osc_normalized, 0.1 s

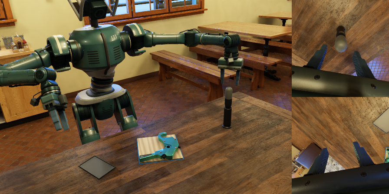R 477 -328 279, 57 1 -82, -72 47 -50, 58. L 496 503 259, 0 1 -100, -86 -50 0, 61. Base. Camera 1383 -444 740, -81 43 -39, 49 87 -7

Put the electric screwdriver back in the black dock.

[0.000, 0.000, 0.000, 0.000, 0.000, 0.000, -0.06, -0.004, 0.002, 0.020, 0.000, 0.000, 0.000, -0.05, 0.000, 0.000, 0.000]
